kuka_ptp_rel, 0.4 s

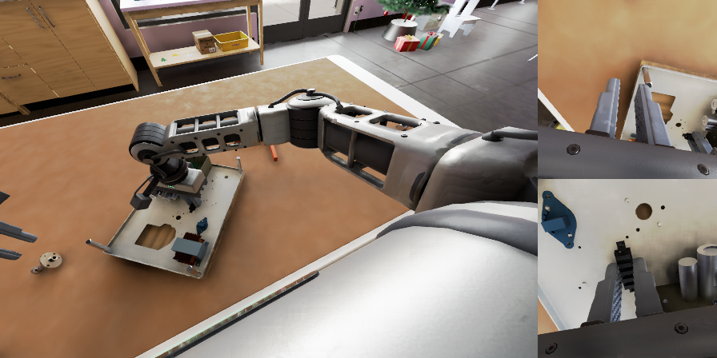R joints 70 3 -89 78 -109 88 -67, 417 48 793, -2 -3 -100, 61 79 -3, 13. L joints 120 71 -122 122 -84 83 100, 360 300 933, 0 0 -100, 79 -62 0, 17. Torso joints 375. Base. Head -25 54. Camera 106 -31 1239, 53 -25 -81, -42 -91 0

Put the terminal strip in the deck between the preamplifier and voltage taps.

R: PTP_REL {A1 -0.03, A2 -0.09, A3 -0.06, A4 -0.21, A5 0.05, A6 0.07, A7 -0.02}
R: GRIP(28.3)
L: PTP_REL {A1 0.04, A2 0.01, A3 0.02, A4 0.06, A5 0.01, A6 0.04, A7 0.05}
